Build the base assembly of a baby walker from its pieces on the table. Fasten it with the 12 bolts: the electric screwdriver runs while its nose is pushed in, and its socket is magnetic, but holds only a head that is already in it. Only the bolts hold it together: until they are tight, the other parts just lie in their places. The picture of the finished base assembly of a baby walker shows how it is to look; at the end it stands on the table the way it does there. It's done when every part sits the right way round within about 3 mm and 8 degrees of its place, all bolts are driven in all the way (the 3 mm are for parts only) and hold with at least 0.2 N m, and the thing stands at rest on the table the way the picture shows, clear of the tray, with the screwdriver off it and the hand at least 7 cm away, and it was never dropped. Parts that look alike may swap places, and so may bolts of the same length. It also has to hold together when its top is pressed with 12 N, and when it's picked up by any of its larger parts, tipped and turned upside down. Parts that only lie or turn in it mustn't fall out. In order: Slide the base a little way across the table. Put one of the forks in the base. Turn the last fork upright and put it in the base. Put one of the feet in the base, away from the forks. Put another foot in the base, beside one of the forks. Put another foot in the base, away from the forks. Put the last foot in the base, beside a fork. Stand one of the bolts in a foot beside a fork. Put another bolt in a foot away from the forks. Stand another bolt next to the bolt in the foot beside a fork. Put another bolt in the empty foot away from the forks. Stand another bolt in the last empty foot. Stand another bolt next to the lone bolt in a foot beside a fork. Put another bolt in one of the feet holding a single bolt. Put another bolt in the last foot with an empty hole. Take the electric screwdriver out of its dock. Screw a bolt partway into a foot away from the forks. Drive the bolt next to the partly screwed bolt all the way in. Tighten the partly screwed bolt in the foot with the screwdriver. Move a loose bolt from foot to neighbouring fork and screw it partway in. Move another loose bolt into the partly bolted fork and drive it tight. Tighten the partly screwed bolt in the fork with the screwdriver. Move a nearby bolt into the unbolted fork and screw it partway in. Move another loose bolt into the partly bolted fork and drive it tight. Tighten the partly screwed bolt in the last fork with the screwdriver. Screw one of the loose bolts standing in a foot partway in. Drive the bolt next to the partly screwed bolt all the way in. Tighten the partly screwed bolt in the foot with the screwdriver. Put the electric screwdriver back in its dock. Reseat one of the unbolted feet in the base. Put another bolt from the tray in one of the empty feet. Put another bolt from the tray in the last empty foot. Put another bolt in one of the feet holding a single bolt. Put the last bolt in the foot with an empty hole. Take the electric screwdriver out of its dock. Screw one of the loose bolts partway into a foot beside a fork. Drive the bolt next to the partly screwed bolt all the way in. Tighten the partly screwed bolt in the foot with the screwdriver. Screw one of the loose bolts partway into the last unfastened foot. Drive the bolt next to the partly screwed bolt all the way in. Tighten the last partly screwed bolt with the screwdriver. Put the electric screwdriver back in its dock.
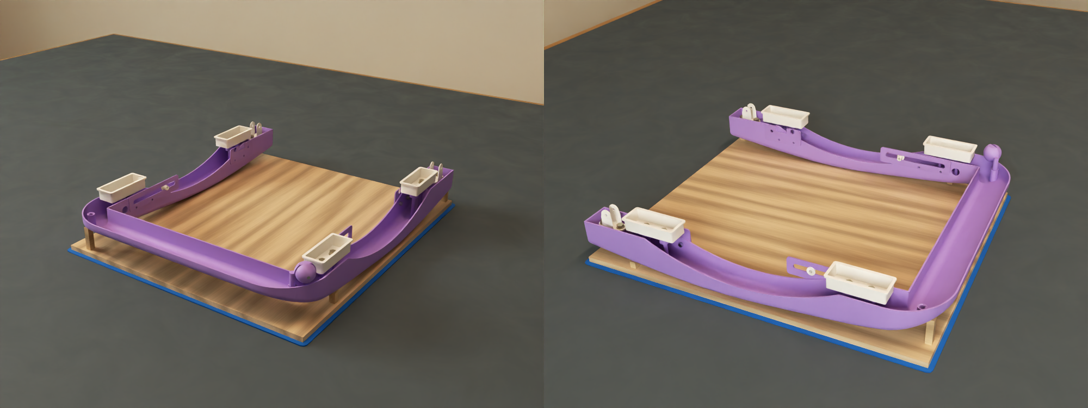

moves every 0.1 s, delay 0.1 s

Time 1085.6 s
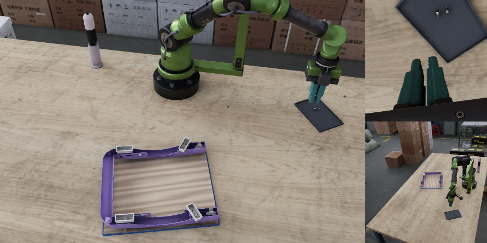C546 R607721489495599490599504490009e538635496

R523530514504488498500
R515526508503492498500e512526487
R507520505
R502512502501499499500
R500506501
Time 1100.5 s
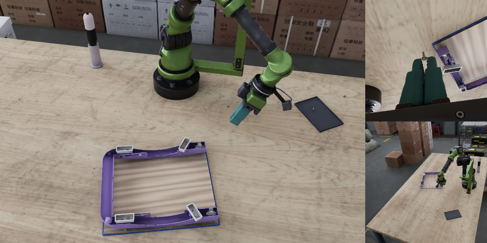C546 R535714458451587496482485403006e511620499

R454500487500511510500e492504490
R453502489501510510500
R454504490502510510500
R458508491502509509500
R465514493502507507500
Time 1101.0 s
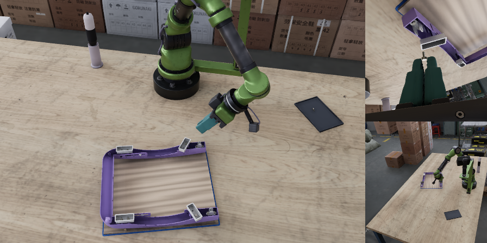C546 R510714451437577509466482408006e508622494

R476517495501505505500
R487517497501503503500
R494513499
R497508500
hold
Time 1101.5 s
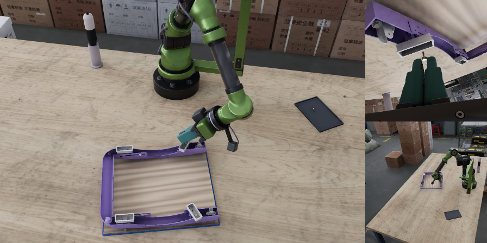C546 R498722449432571516460482410006e507627486

hold
hold
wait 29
R501503499499500499500
R501505499
R501506499500500499500
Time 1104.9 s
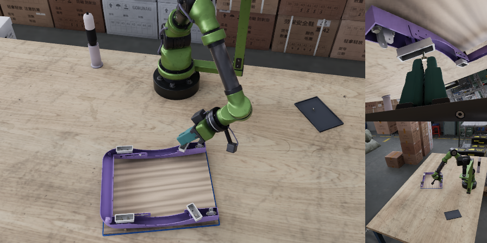C546 R498724449432572515460481410006e507627486

R501506500500500499500
R500504500
R500502500
hold
hold
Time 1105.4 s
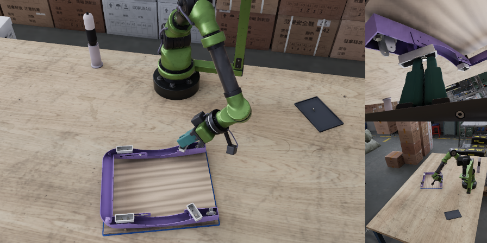C546 R498726449433572515460482410006e507628485

Re504499502
hold
hold
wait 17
R500500500499500501500
R500500500498500502500
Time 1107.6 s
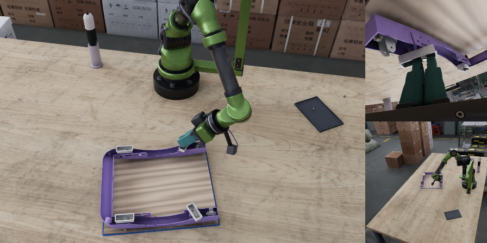C546 R498726449433572515460481410006e508628485

R500500501498500503500
R500500501498500503500
hold
hold
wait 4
Re508499504
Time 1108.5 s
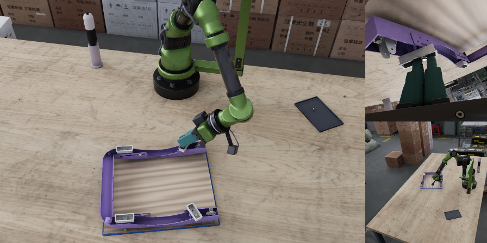C546 R498726449430570513460477411006e510628485

hold
hold
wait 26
R500501500
R500502500
R500502500
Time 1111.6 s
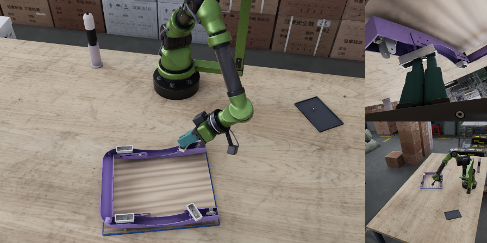C546 R498726449430570513460477411006e512628486

hold
R500501500
hold
hold
hold
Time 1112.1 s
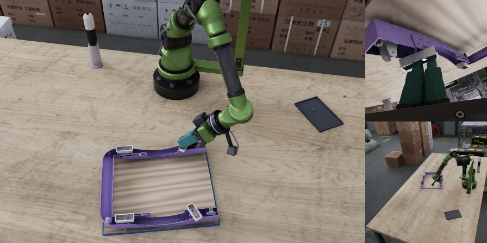C546 R498727449430570513460477411006e512628486

hold
Re508499504
hold
R500500500499500500500
R500500500
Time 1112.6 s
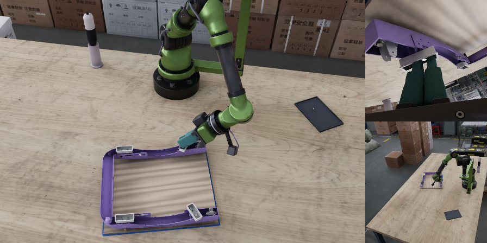C546 R499727449430570513460477411006e514628487

hold
hold
hold
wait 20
R500499500
hold
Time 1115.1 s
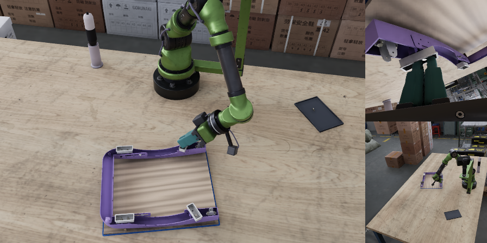C546 R499727449430570513460476411006e514628487

hold
hold
hold
hold
R500500500500500500504
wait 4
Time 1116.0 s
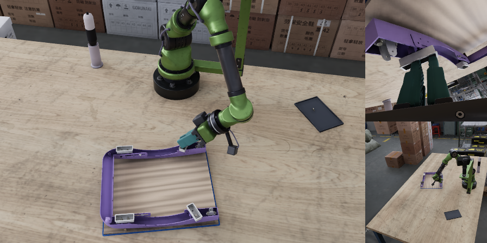C546 R499726449430570513460476411010e514628487

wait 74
R500498500
R501495500500500500504
R502488501499497500500
R505480501499493499500
R511478502500487498500
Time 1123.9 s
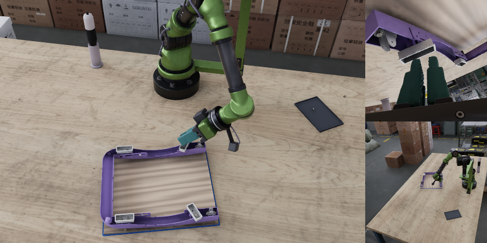C546 R499723449430571510463476410012e514626489

R516481503500480497500
R520488504500475496500
R523495505500472495500
R523499505500470493500
R523500505501469492500
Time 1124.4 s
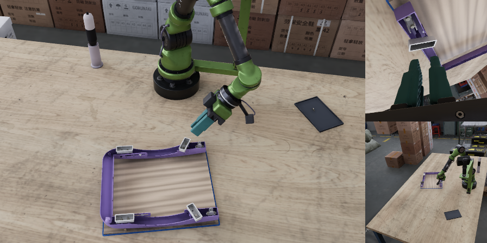C546 R509716451438576480502477403014e511618503

R523500505502470491500
R524500506503470491500
R524500506504470491500
R523500506506469491500
R523500507507469491500
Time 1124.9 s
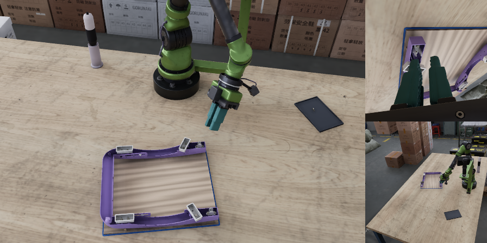C546 R522716454470585457552477418014e503612518

R523499507508470492500
R523500507508470494500
R522500506508470495500
R521500507508471497500
R522500507508471498500
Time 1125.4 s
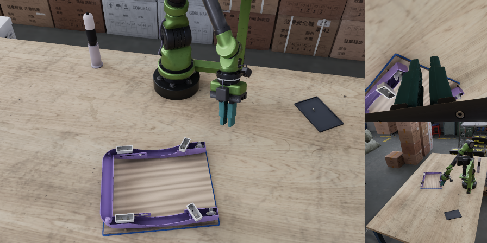C546 R534716458505593464586478454014e499610526

R523500508509470499500
R522500509508468500500
R522501510507468500500
R523500510506468501500
R523500509505468502500
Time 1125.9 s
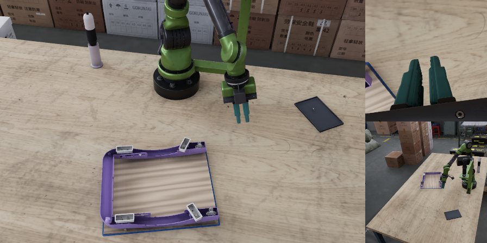C546 R546716462521597485598480505014e500611521

R523500510503468503500
R522501510502468503500
R522501510501468503500
R522500510500468502500
R522500511499468501500
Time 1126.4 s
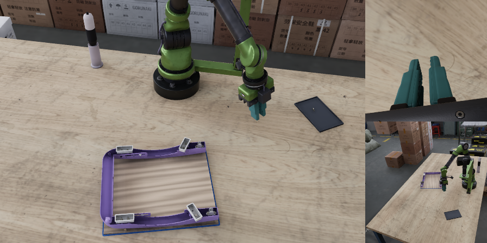C546 R559716468519598502579484559014e503613511

R522500511498469500500
R522500511497469500500
R521499511497469499500
R521500512498469498500
R521501512498468497500
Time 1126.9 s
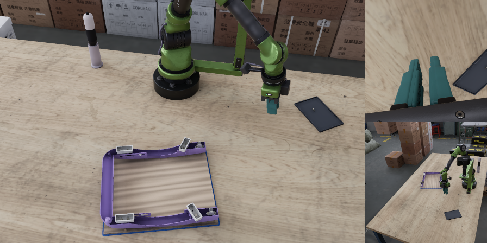C546 R571716474516598508532487594014e507616505

R521500512498468496500
R521500512498469496500
R521500512498469496500
R521500512499469495500
R520500513500469495500
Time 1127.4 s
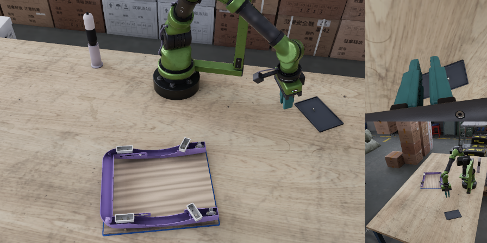C546 R582716480516598514472490596014e510620498

R520500514500469496500
R520500514500469496500
R520500514501469496500
R520500514501469497500
R519500514501469497500
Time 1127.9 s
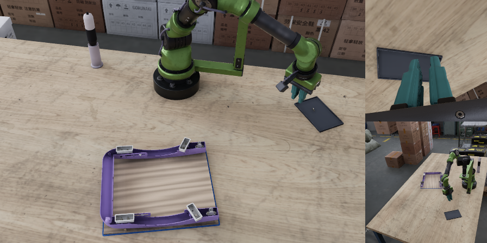C546 R593716488512596524423494563014e516627490

R519501514501469497500
R519504515500469497500
R519509516500469498500
R519515516499469498500
R518523515499470498500
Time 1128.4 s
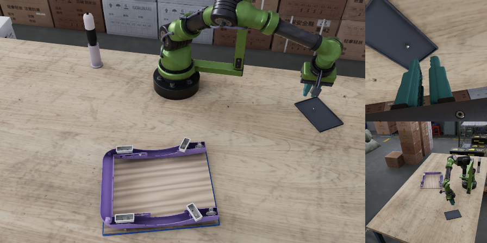C546 R604718496500596529401497510014e528637485

R517528514499472498500
R514530512499477498500
R510528508499483498500
R505522505499491499500
R503515502500496499500
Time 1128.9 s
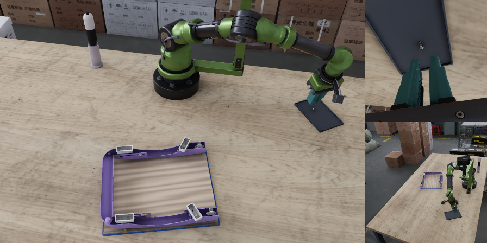C546 R611733502491596525406500467014e543649486

R501509501
R500504500
R500501500
hold
hold
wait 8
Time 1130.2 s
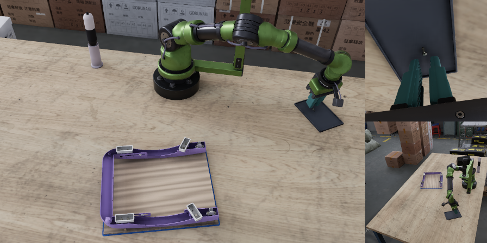C546 R611736502491596525406501466014e544652486

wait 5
R500502499499498500500
R499505499499496500500
R499507499
R500507499500498500500
hold
R500501500500500500497
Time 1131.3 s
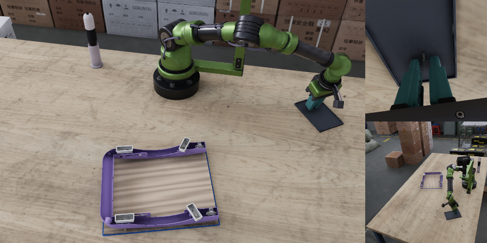C546 R611739502490597524408500462014e545653485

hold
hold
hold
R500500500500500500497
hold
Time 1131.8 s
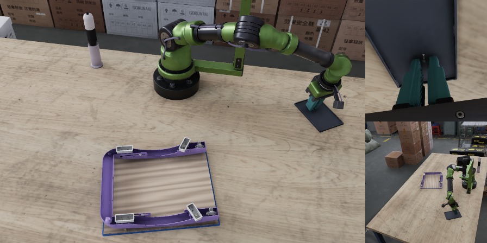C546 R611739502490597524408500462007e545653485

R500500500500500500497
hold
hold
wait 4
Re503494508
hold
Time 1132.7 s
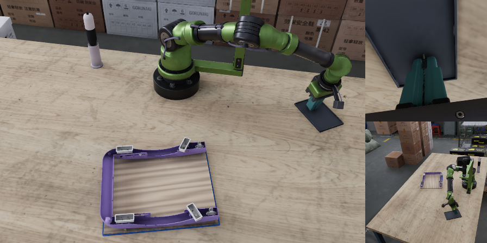C546 R611739502490597524408500462006e545653485

hold
hold
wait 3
R499497501
R498493503
R495491509500499500500
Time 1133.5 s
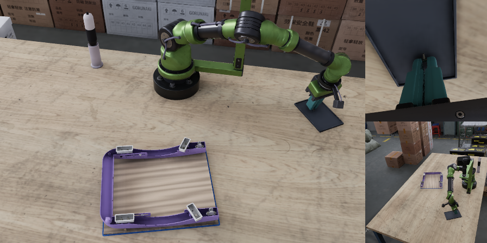C546 R611738502490597524408500461006e546651487

R492491517
R491495522499499500500
R491500524499498500500
R493503518
R496503509
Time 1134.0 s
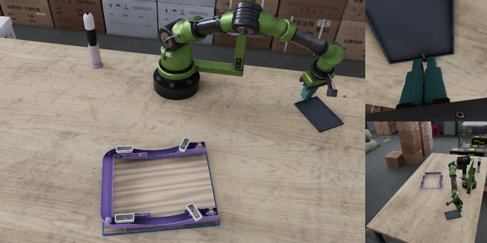C546 R607736512490597523409500459006e543646490

R499502503
R500501501
hold
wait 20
R500501500
R500503499500499500500
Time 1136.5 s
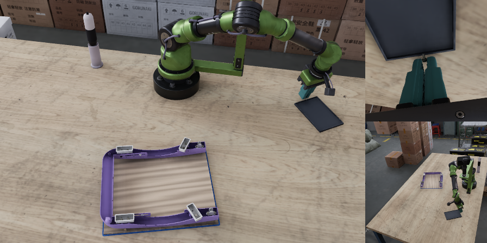C546 R606737513490597523409500459006e544645490

R500504499
R500503500
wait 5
R500500500500500500505
hold
hold
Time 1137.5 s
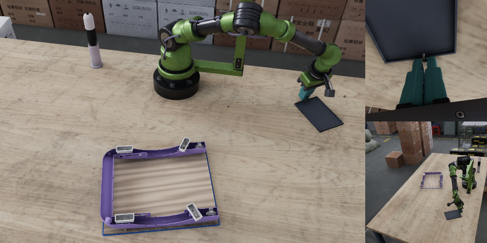C546 R606738513490597523409500458006e544646490

hold
hold
hold
hold
R500500500498500499500
R500501500496500498500
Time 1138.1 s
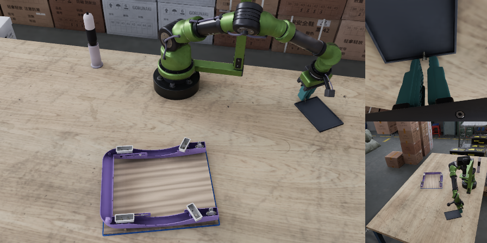C546 R606738513490597522409500458011e544646490

R500501500492501497500
R500501500489501495500
R500501500487501494500
R500502500487501494500
R500501500491501496500
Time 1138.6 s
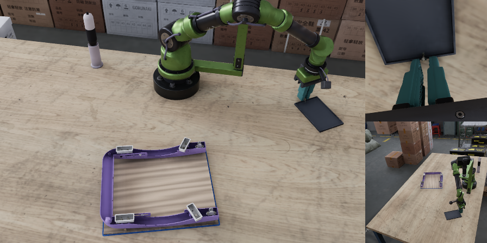C546 R606739513498600504408500460011e543640496

R500500500495501498500
R500500500497500499500
R500500500
hold
hold
Re500498504
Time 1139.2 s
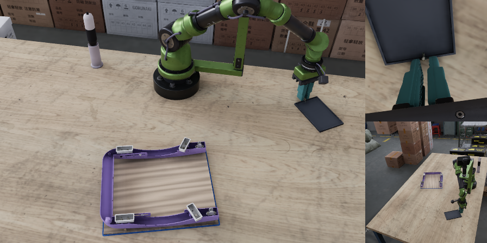C546 R606739513501600496408500460011e543637500

hold
hold
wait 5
R499500501500498500500
R499500501499496500500
hold
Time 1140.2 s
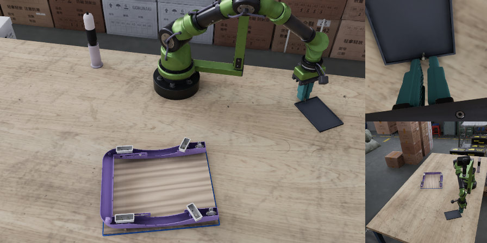C546 R606739513501600497409500459011e543637501

hold
hold
hold
R500500500500500500497
R500500500500500500507
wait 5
R500500500500500500497
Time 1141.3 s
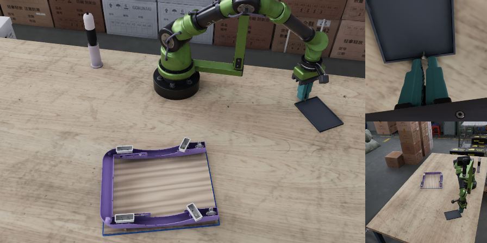C546 R606739513501600496410499457008e543637501

hold
hold
R500500500500500500507
R500500500500500500507
hold
hold
